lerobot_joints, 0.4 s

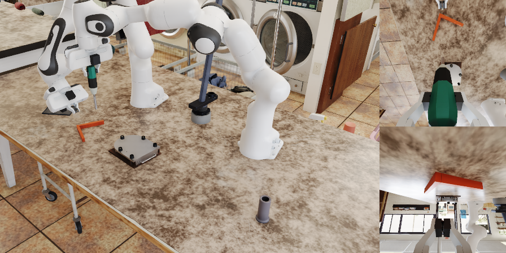R joints -31 17 9 141 52 59 24, 456 -402 92, 0 77 -64, -100 0 0, 2. L joints 27 35 39 75 -21 77 -29, 469 -216 343, -1 -1 -100, -100 7 0, 33. Camera 1309 1005 924, -67 -55 -51, -64 77 2
{"right_j1.pos": -31.3, "right_j2.pos": 17.1, "right_j3.pos": 8.8, "right_j4.pos": 141.3, "right_j5.pos": 52.0, "right_j6.pos": 59.3, "right_j7.pos": 24.3, "right_grip.pos": 3, "left_j1.pos": 26.9, "left_j2.pos": 34.5, "left_j3.pos": 38.9, "left_j4.pos": 75.3, "left_j5.pos": -21.1, "left_j6.pos": 77.1, "left_j7.pos": -29.0, "left_grip.pos": 42}

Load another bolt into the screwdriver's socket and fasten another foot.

{"right_j1.pos": -32.4, "right_j2.pos": 22.2, "right_j3.pos": 12.9, "right_j4.pos": 139.4, "right_j5.pos": 61.5, "right_j6.pos": 71.0, "right_j7.pos": 20.4, "right_grip.pos": 5, "left_j1.pos": 27.0, "left_j2.pos": 34.7, "left_j3.pos": 38.7, "left_j4.pos": 75.8, "left_j5.pos": -21.3, "left_j6.pos": 76.1, "left_j7.pos": -28.8, "left_grip.pos": 0}
